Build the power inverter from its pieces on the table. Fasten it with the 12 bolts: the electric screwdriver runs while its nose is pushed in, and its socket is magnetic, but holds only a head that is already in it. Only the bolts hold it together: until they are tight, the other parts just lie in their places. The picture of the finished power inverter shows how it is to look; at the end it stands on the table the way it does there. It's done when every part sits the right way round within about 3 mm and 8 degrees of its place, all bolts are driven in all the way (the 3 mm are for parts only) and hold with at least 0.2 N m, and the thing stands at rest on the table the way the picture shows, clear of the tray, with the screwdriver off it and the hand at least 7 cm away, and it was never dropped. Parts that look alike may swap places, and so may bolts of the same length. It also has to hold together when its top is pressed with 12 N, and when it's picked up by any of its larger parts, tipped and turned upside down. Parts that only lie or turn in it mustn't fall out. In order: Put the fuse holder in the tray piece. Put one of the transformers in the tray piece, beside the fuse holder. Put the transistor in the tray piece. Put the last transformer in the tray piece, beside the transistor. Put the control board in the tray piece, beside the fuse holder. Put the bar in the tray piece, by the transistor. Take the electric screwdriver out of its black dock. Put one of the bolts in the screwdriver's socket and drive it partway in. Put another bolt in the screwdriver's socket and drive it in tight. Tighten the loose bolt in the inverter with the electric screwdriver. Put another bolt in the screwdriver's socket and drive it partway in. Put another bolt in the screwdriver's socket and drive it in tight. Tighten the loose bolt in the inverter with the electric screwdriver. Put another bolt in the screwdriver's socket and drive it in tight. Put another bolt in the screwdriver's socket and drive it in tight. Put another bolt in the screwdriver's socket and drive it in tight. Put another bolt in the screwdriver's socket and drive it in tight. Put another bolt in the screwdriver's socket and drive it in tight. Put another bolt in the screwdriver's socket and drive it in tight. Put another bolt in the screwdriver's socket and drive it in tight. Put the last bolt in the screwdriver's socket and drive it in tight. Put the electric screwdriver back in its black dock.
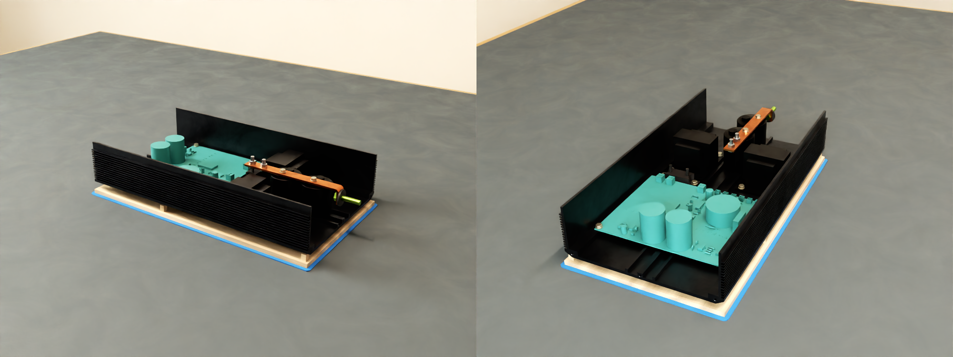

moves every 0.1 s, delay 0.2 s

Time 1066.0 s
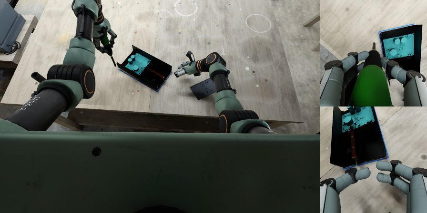C569 R526687377440574531564521574009t500486629i512512631m488512631e562620282 L438653386498600498574503568020t500520645i512484646m488482646e442599307

B484450501
Lm500528486 B483445500
B482443500
B483444501
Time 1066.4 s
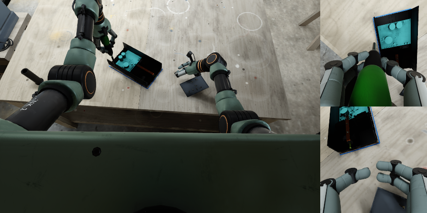C569 R525687378439573531564521574009t500486629i512512631m488512631e560621282 L437652386497600498574504568020t500520645i512484646m488482646e440600307

B485451502
B487459501
B490471500
B495483500
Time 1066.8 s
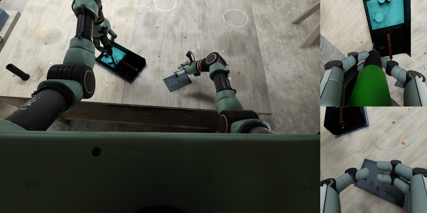C569 R524687378439573531564521574009t500486629i512512631m488512631e559620283 L436652387497600498574504568020t500520645i512484646m488482646e438599308

hold
hold
hold
hold
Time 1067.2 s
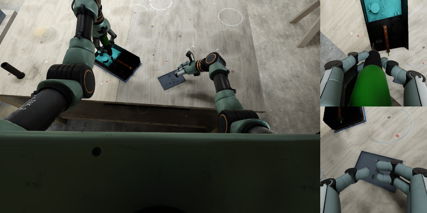C569 R524687378439573531564521574009t500486629i512512631m488512631e559620283 L436652387497600498574504568020t500520645i512484646m488482646e439599308

L503496496500500500500
hold
L502497498
hold
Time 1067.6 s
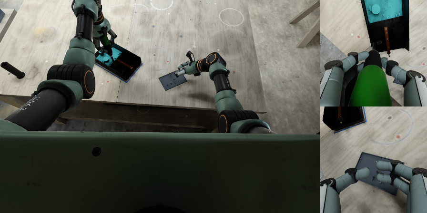C569 R525687378439573531564521574009t500486629i512512631m488512631e560620282 L437652386497600498574504568020t500520645i512484646m488482646e440599307

hold
hold
hold
hold
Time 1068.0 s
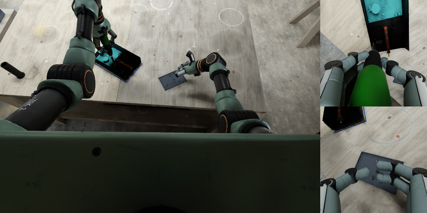C569 R525687378439573531564521574009t500486629i512512631m488512631e561620282 L437652386497600497574504568020t500520645i512484646m488482646e440599307

hold
hold
hold
hold
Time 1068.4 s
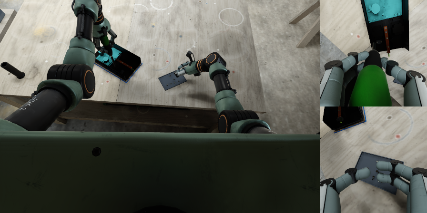C569 R525687378439573531564521574009t500486629i512512631m488512631e560620283 L437652386497600497574504568020t500520645i512484646m488482646e440599308

hold
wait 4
Lt500470485
hold
hold
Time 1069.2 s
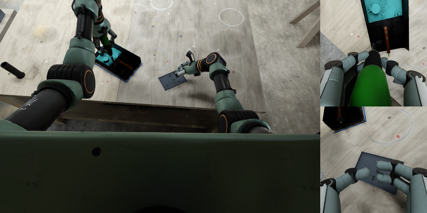C569 R525687378439573531564521574009t500486629i512512631m488512631e560620282 L437652386497600497574504568020t500520645i512484646m488482646e440599307

hold
hold
hold
hold
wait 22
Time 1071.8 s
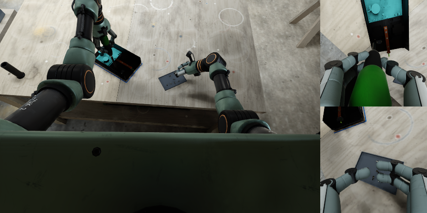C569 R525687378439573531564521574009t500486629i512512631m488512631e560620282 L437652386497600497574504568020t500520645i512484646m488482646e440599307

Li500523490
hold
hold
hold
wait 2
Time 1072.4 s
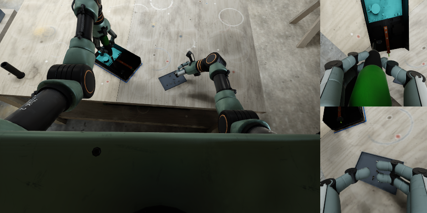C569 R525687378439573531564521574009t500486629i512512631m488512631e560620282 L437652386497600497574504568020t500520645i512484646m488482646e440599307

hold
hold
hold
hold
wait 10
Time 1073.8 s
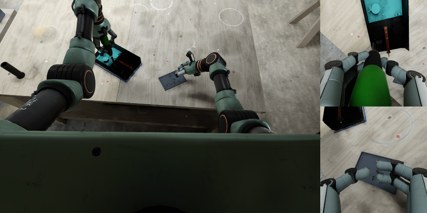C569 R525687378439573531564521574009t500486629i512512631m488512631e560620282 L437652386497600497574504568020t500520645i512484646m488482646e440599307

hold
hold
hold
hold
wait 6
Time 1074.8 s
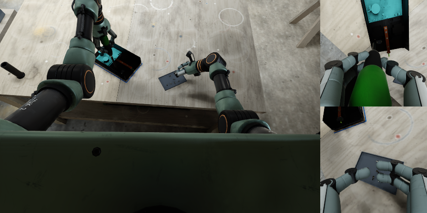C569 R525687378439573531564521574009t500486629i512512631m488512631e560620282 L437652386497600497574504568020t500520645i512484646m488482646e440599307

hold
hold
hold
hold
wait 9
